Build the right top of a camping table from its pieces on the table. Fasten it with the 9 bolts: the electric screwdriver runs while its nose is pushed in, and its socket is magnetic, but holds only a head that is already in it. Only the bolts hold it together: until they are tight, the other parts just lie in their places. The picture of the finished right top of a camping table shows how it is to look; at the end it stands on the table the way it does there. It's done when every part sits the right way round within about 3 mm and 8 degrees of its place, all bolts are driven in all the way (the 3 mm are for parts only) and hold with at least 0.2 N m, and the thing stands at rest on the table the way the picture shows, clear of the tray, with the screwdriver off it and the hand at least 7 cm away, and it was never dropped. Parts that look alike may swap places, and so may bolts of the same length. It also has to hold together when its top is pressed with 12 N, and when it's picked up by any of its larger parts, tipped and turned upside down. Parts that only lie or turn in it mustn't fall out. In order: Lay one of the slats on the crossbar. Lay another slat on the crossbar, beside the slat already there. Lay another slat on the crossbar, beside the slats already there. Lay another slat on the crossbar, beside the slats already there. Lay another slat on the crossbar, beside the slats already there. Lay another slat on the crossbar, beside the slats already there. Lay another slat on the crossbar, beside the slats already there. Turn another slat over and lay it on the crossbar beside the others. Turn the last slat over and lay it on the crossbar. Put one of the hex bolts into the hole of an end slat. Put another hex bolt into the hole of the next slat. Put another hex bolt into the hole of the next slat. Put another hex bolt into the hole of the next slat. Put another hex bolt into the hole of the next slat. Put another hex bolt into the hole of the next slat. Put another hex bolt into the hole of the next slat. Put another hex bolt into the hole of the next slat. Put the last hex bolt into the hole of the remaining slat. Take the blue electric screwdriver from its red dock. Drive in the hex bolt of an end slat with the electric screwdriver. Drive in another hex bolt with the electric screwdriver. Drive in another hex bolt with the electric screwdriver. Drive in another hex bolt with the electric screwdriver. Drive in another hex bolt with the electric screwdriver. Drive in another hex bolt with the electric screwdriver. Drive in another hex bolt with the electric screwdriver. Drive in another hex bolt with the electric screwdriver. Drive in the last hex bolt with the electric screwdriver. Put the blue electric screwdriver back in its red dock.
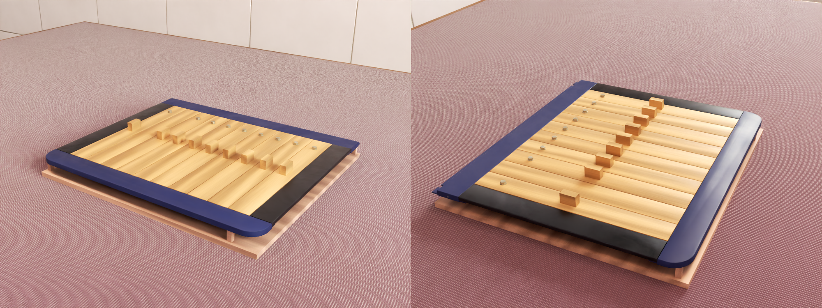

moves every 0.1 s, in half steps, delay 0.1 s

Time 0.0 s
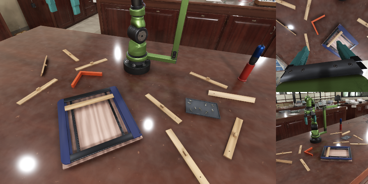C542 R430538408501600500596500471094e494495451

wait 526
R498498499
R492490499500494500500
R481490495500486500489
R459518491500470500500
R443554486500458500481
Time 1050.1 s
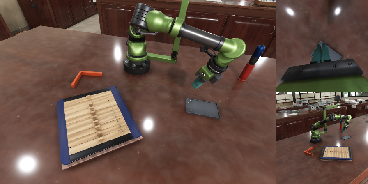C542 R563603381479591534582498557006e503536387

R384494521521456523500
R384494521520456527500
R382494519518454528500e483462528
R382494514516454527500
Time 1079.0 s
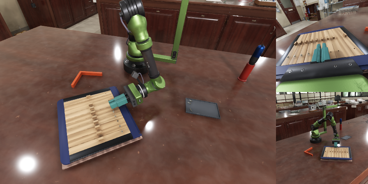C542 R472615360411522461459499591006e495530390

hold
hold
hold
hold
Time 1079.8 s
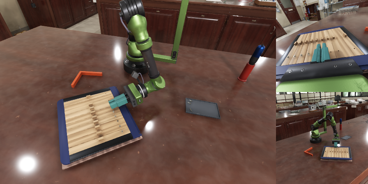C542 R472615360411522461459499591006e495530390

hold
hold
hold
hold
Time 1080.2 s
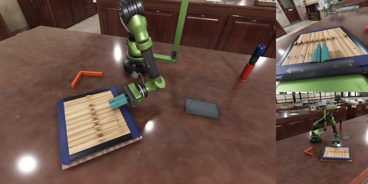C542 R472615360411522461459499591006e495530390

hold
hold
hold
hold
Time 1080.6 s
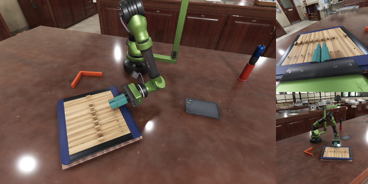C542 R472615360411522461459499591006e495530390

hold
hold
hold
hold
hold
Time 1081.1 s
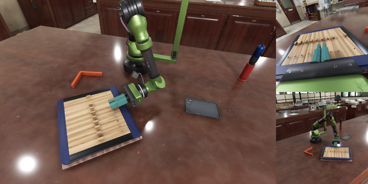C542 R472615360411522461459499591006e495530390

hold
hold
hold
hold
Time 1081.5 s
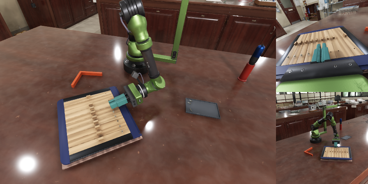C542 R472615360411522461459499591006e495530390

hold
hold
hold
hold
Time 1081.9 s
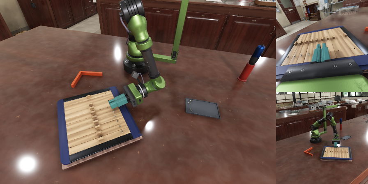C542 R472615360411522461459499591006e495530390

hold
hold
hold
hold
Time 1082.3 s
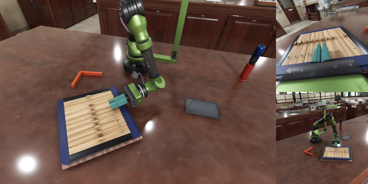C542 R472615360411522461459499591006e495530390

hold
hold
hold
hold
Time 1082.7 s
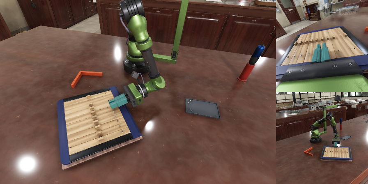C542 R472615360411522461459499591006e495530390

hold
hold
hold
hold
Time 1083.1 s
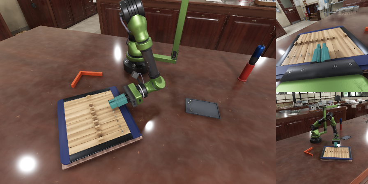C542 R472615360411522461459499591006e495530390

hold
hold
hold
hold
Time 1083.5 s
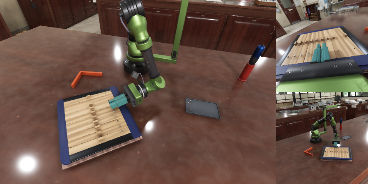C542 R472615360411522461459499591006e495530390

hold
R500500500
R500496500501498498500
R497494501
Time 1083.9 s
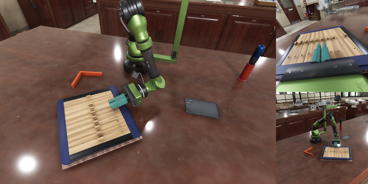C542 R472615360411522460459499591006e495530390

R497496501501500498500
R500500500
hold
R500502500
R499504502
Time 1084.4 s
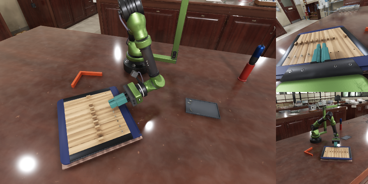C542 R471614360411523460459499591006e494529391

hold
R500504500
R500504500
hold
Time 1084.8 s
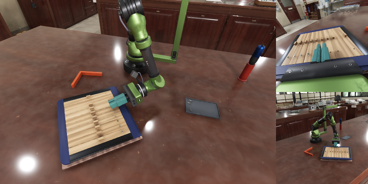C542 R471615360411523460459500591006e494529391

hold
hold
hold
hold
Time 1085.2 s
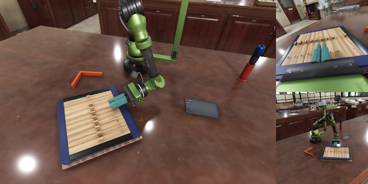C542 R471615360411523460459500591006e494530391

hold
hold
hold
hold
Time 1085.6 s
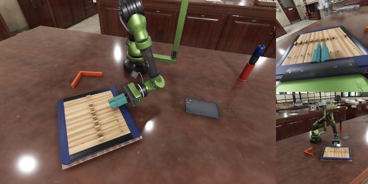C542 R471615360411523460459500591006e494530391

hold
hold
hold
hold
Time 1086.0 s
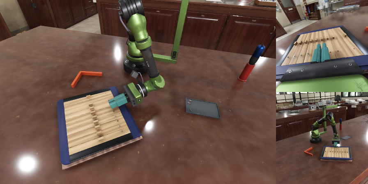C542 R471615360411523460459500591006e494530391

hold
hold
hold
hold
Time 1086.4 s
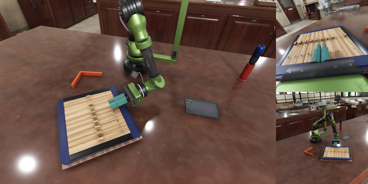C542 R471615360411523460459500591006e494530391

hold
hold
hold
hold
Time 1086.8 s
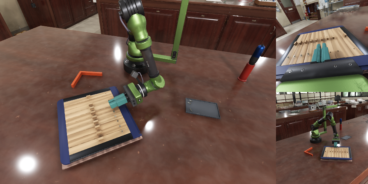C542 R471615360411523460459500591006e494530391

hold
hold
hold
hold
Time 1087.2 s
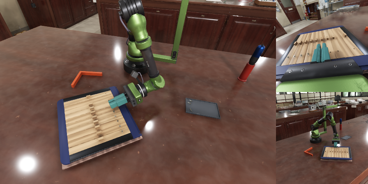C542 R471615360411523460459500591006e494530391

hold
hold
hold
hold
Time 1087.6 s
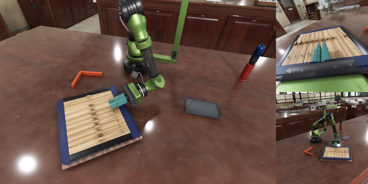C542 R471615360411523460459500591006e494530391

hold
hold
hold
hold
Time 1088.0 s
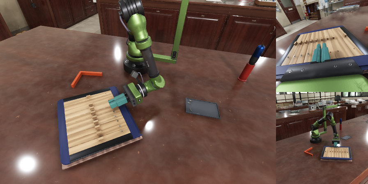C542 R471615360411523460459500591006e494530391

hold
hold
hold
hold
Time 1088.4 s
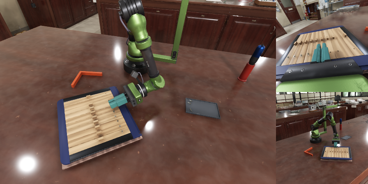C542 R471615360411523460459500591006e494530391

hold
hold
hold
hold
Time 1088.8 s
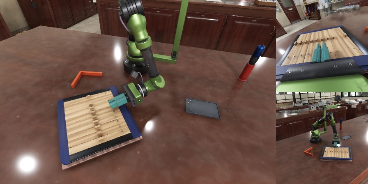C542 R471615360411523460459500591006e494530391

hold
hold
hold
hold
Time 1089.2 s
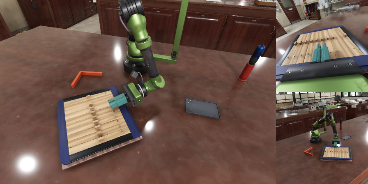C542 R471615360411523460459500591006e494530391

hold
hold
hold
hold
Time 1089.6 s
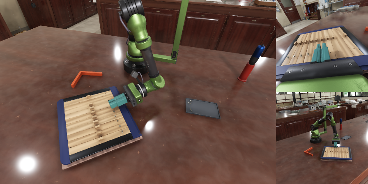C542 R471615360411523460459500591006e494530391

hold
hold
hold
hold
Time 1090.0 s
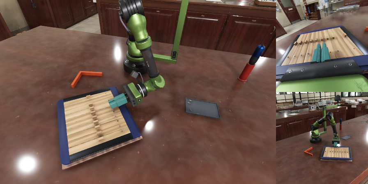C542 R471615360411523460459500591006e494530391

hold
hold
hold
hold
